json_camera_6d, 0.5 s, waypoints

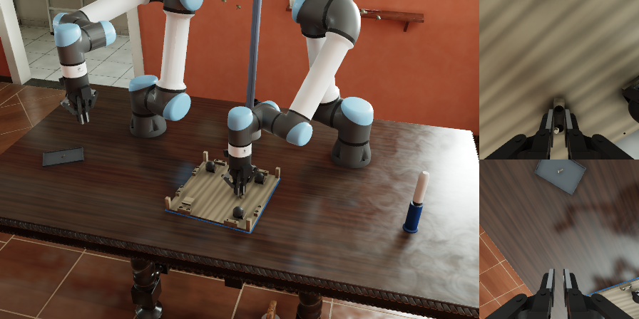R -512 -144 1632, -1 83 56, 70 -39 60, 11. L 0 98 1700, 0 83 56, 87 -27 40, 12. Camera 1075, 1 -83 -56
{"right": {"position": [-0.512, -0.144, 1.632], "rotation": [-0.715, -0.395, 0.577, 0.699, -0.394, 0.597], "gripper": 0.011}, "left": {"position": [0.000, 0.098, 1.700], "rotation": [-0.487, -0.492, 0.721, 0.873, -0.272, 0.404], "gripper": 0.012}}

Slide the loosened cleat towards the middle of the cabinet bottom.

{"right": {"position": [-0.512, -0.144, 1.631], "rotation": [-0.718, -0.387, 0.578, 0.696, -0.395, 0.600], "gripper": 0.011}, "left": {"position": [0.001, 0.099, 1.700], "rotation": [-0.487, -0.492, 0.721, 0.873, -0.273, 0.404], "gripper": 0.008}}
